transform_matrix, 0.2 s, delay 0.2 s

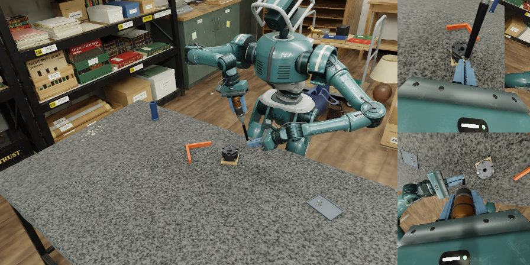R 449 21 1039, -5 25 -97, 20 -95 -26, 38. L 439 75 874, 18 -85 -50, -98 -21 1, 3. Base. Camera 1412 636 1671, -63 -56 -54, -63 78 -7
right matrix: 0.979 0.200 -0.049 0.449 0.206 -0.946 0.251 0.021 0.004 -0.255 -0.967 1.039; gripper: 0.038
left matrix: 0.109 -0.978 0.176 0.439 -0.486 -0.207 -0.849 0.075 0.867 0.007 -0.498 0.874; gripper: 0.003
base: 0.000 0.000 0.000

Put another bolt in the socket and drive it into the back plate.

right matrix: 0.979 0.200 -0.048 0.449 0.206 -0.946 0.252 0.021 0.005 -0.256 -0.967 1.040; gripper: 0.000
left matrix: 0.104 -0.978 0.179 0.437 -0.481 -0.207 -0.852 0.072 0.871 0.002 -0.492 0.881; gripper: 0.000
